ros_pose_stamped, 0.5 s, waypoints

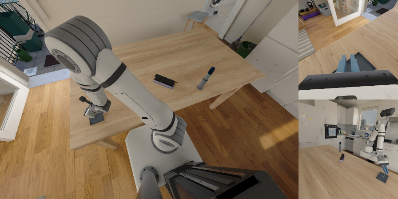R 406 418 839, 41 66 -63, 85 -53 0, 12. Base. Camera -13 127 1472, 48 -18 -86, -35 -94 0
pose: {position: {x: 0.4057, y: 0.4184, z: 0.8394}, orientation: {x: -0.789, y: -0.436, z: -0.378, w: 0.210}}
gripper: {position: 0.0118}
base: {forward: 0.0000, left: 0.0000, turn_left: 0.000}

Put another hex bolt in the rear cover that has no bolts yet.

pose: {position: {x: 0.3861, y: 0.3883, z: 0.7803}, orientation: {x: -0.774, y: -0.419, z: -0.416, w: 0.228}}
